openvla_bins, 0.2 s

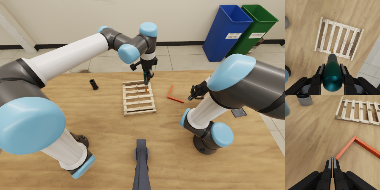R 357 19 892, -59 61 53, -36 -78 51, 2. L 26 -120 740, 0 54 84, -38 -78 50, 37. Camera 850, 0 -53 -85

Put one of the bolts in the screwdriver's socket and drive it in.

94 120 133 118 98 120 0 128 128 128 128 128 128 81
